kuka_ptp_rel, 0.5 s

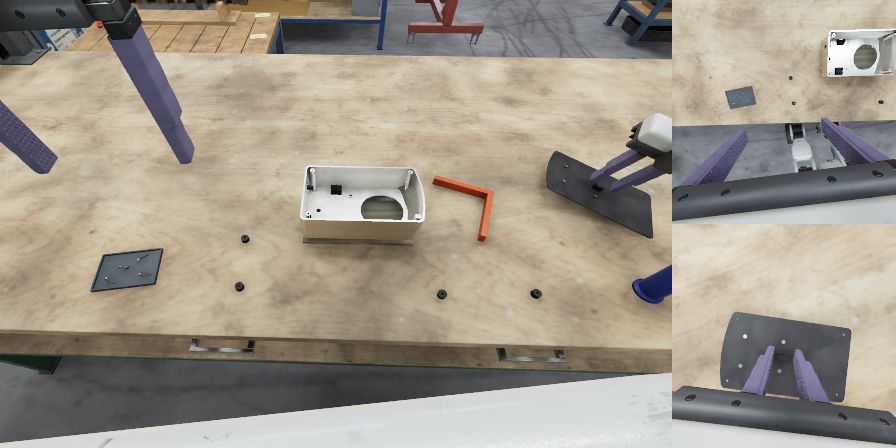R joints 86 66 -109 49 -71 55 14, 542 -633 810, 32 -2 -95, -55 -82 -17, 34. L joints 115 46 -86 107 -66 105 -114, 394 194 1086, 1 -1 -100, 0 -100 1, 128. Torso joints 331. Base. Head -5 55. Camera 142 -7 1290, 58 -5 -82, -9 -100 0

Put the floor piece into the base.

R: PTP_REL {A1 -1.24, A2 -0.52, A3 0.16, A4 -0.64, A5 0.63, A6 -0.90, A7 -0.37}
L: PTP_REL {A1 0.03, A2 -0.02, A3 0.01, A4 0.03, A5 0.03, A6 0.01, A7 0.06}
